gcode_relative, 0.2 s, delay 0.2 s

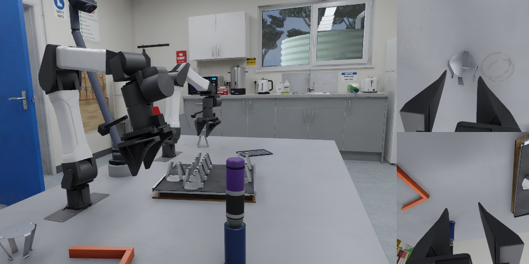R 299 -343 145, 25 0 -97, 0 100 0, 57. L 149 540 67, -1 -2 -100, -92 40 0, 60. Camera 672 -941 344, -34 93 -16, 94 34 -3

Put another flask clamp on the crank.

T2 G91 G1 X0.9 Y1.6 Z-1.9 A0.3 B-0.2 C0.0 S59.6
